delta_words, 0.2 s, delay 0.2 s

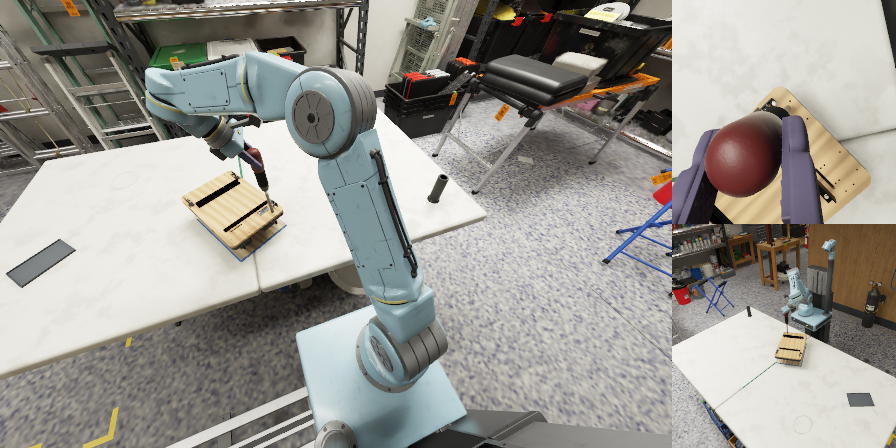R -200 344 467, 50 86 14, 27 -1 -96, 34. Base. Camera 640, 0 78 62, 100 0 0

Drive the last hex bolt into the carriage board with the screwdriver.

R right 0 tipaway 0 close 8 B500500500
